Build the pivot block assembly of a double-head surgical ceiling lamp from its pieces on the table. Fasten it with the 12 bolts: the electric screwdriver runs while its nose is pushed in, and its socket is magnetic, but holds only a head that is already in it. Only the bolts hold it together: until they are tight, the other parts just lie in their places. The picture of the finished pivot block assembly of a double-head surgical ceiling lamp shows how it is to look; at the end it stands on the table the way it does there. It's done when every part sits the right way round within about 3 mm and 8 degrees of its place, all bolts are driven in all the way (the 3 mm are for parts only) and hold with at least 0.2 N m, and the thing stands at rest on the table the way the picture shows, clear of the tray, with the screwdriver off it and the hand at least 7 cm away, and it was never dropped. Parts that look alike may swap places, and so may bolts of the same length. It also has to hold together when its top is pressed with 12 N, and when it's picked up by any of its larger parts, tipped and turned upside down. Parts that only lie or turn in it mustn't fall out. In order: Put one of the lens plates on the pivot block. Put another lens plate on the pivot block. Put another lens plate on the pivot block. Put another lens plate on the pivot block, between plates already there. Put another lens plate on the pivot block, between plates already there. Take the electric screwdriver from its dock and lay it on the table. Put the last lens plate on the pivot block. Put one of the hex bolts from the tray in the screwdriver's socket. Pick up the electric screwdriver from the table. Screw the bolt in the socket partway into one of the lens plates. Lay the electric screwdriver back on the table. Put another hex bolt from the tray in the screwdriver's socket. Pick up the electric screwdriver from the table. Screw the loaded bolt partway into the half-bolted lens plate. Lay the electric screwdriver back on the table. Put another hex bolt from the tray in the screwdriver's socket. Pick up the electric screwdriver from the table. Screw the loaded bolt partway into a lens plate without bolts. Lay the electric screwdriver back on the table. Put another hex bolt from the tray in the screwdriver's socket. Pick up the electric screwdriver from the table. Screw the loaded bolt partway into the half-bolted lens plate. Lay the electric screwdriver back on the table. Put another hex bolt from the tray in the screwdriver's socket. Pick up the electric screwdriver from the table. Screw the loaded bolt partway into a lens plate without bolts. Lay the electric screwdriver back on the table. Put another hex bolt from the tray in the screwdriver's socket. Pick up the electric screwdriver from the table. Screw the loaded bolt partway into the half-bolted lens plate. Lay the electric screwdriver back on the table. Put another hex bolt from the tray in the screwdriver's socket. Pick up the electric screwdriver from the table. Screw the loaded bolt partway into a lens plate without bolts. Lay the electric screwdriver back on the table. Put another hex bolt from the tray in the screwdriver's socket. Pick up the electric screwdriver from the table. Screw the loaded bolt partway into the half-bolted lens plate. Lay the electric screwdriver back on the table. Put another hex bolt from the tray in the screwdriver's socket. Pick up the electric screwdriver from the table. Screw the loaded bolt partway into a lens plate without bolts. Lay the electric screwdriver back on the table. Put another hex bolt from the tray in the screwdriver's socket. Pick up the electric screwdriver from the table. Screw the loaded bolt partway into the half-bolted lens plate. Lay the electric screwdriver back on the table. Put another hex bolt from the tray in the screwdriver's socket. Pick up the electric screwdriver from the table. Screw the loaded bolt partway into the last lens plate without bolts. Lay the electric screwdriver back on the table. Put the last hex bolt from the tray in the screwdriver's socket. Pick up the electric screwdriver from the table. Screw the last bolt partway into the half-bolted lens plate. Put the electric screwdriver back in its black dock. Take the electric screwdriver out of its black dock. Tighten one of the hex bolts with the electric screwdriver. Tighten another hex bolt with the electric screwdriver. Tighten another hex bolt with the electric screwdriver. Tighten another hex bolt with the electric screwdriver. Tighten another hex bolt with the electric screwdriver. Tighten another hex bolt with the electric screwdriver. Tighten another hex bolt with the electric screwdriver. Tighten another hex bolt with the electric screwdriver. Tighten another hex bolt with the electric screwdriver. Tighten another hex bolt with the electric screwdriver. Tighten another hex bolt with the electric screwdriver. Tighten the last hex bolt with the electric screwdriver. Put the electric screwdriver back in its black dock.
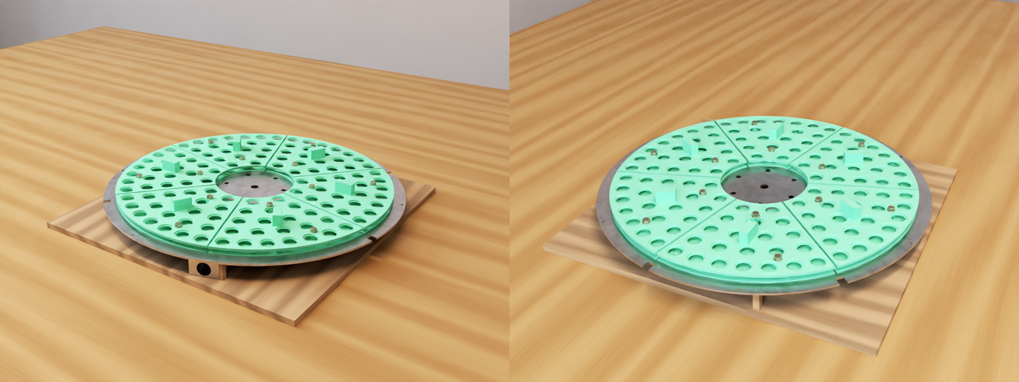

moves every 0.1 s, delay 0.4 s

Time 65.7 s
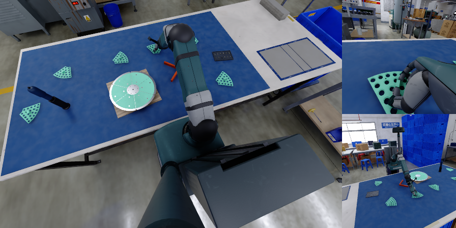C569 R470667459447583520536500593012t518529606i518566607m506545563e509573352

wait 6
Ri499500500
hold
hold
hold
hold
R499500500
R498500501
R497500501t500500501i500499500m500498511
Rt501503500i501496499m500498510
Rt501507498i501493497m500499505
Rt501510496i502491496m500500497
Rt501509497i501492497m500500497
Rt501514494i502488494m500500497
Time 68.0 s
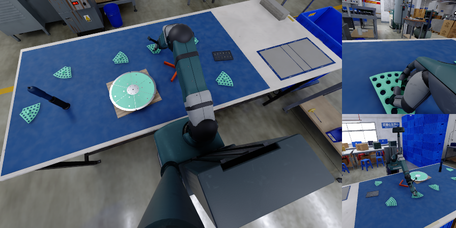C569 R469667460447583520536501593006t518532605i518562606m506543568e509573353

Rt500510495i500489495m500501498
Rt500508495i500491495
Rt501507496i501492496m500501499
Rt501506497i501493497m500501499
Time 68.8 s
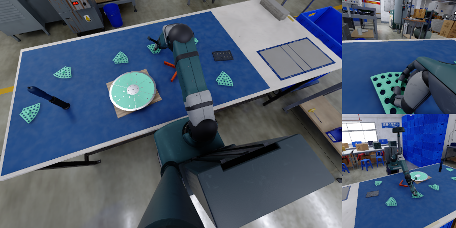C569 R469667460447583520536500593005t517533606i518562607m506544564e509573353

R500493500t500504498
R500497500i501496498
hold
Rt500503498
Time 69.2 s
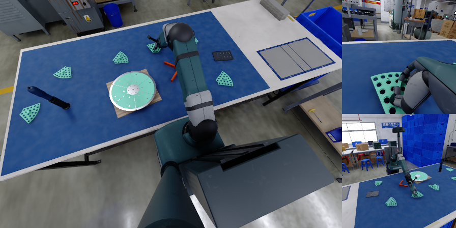C569 R469664460447583520536501593006t518532606i518561607m506545563e509572352

hold
hold
hold
hold
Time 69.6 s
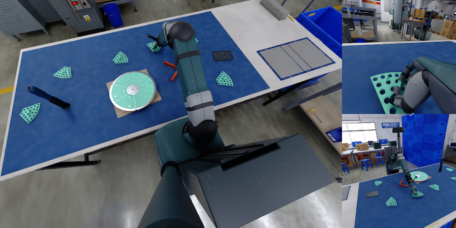C569 R469663460447583520536501593006t518532606i518561607m506545563e509571351

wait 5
R500498500t500503499
R500490501
R498480500
R493467492500498500500
R486462482500496499500
R475468472501493498500
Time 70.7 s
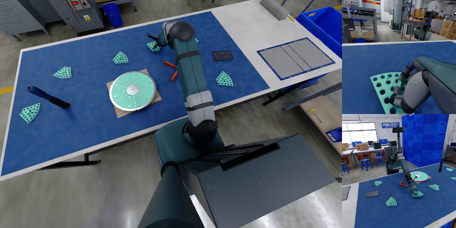C569 R469662460447583520536501593006t518532606i518561607m506545563e509570351

R467480464501491497500
R464488460500490497500
R464490457500490497500
R465492455501489497500
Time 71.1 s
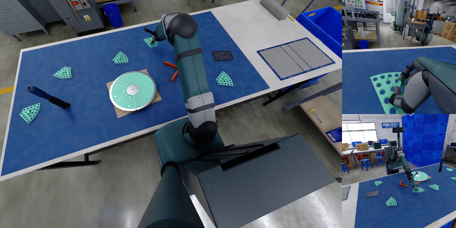C569 R465649455447583518532500595006t518532606i518561607m506545563e509563346

R465494455501489497500
R467496454501489497500
R469498453501489497500
R470498452501489498500
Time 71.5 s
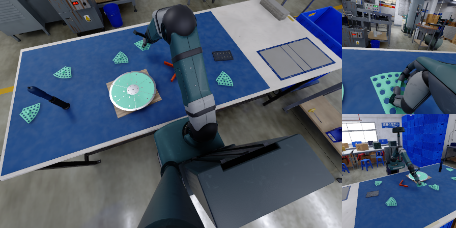C569 R450644438449585512518497598006t518532606i518561607m506545563e505553337

R471500451501489497500
R473502450501488497500
R475504448501488497500
R477505447501488498500
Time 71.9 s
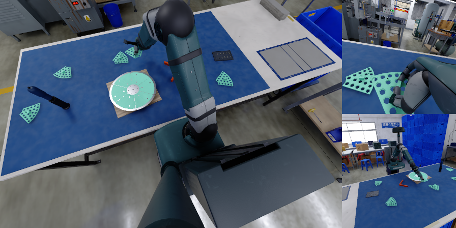C569 R438642419451587506502495600006t518532606i518561607m506545563e502546328

R480506448501489498500
R483507454501490498500
R485508461501491498500
R489512471501493499500
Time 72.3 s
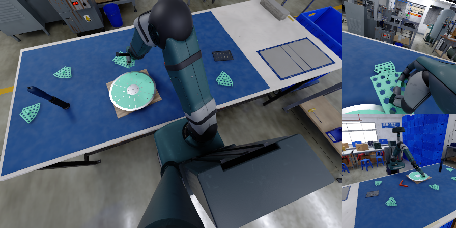C569 R428643398454589500485493599006t518532606i518561607m506545563e499541319

R492515480500495499500
R495518488t500505499i501495498
R496519492
R498517496500499501500
